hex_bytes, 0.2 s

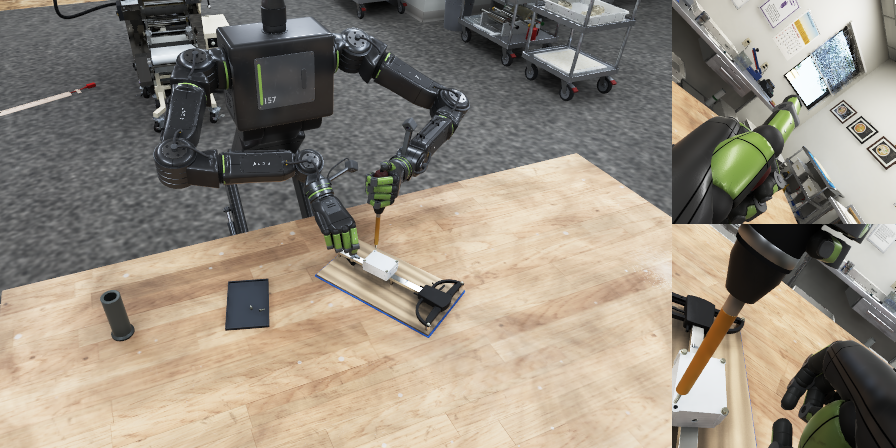R 34 814 923, 19 95 -23, 42 -29 -86, 1, tips 17 35 106, 18 59 108, 6 43 74, -10 41 65, -21 39 59. L 47 637 953, -92 -10 -37, -38 11 92, 0, tips 67 -94 79, 21 -37 74, 5 -30 64, -11 -29 64, -28 -43 74. Base. Camera 907, 0 62 79, 100 -1 0

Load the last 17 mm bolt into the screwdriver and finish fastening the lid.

800800800800800800FC88008008008008008008008008008008008008008008007DD806813800800800FFF800800800800800800800800800800800800800800800800800800
